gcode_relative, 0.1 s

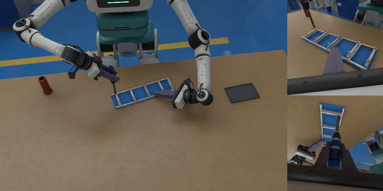R 434 -26 914, -22 60 -77, -94 -34 0, 30. L 446 170 786, -44 -80 -40, -87 49 -1, 0. Base. Camera 1350 150 1920, -62 -3 -78, 1 100 -5

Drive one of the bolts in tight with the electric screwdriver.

T1 G91 G1 X-0.4 Y0.3 Z-0.2 A0.0 B0.0 C0.0 S0.0
T2 G91 G1 X0.0 Y0.0 Z0.0 A0.0 B0.0 C0.0 S0.1
